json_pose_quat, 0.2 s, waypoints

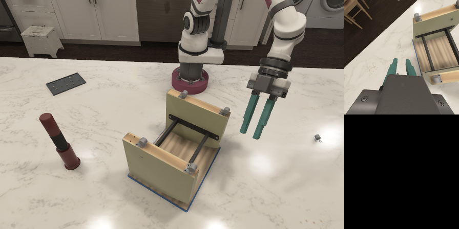R 468 107 218, 53 -23 -82, -69 -68 -25, 23. Camera 796 -96 610, -69 2 -72, -1 100 4
{"arm": {"position": [0.468, 0.107, 0.218], "rotation": [0.006, -0.866, 0.400, -0.301], "gripper": 0.023}}

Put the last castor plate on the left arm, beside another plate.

{"arm": {"position": [0.449, 0.156, 0.203], "rotation": [0.043, -0.851, 0.456, -0.255]}}
